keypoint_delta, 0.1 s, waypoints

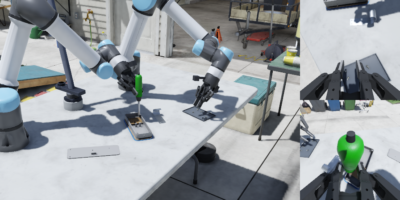R -48 597 1498, 58 61 -54, -68 -1 -73, 31. L 259 675 1544, -46 84 -28, -32 14 94, 30. Camera 758, 1 40 92, 100 -2 0

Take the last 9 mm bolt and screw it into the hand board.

R501500501492499491504499506 L528505478519510542498516536
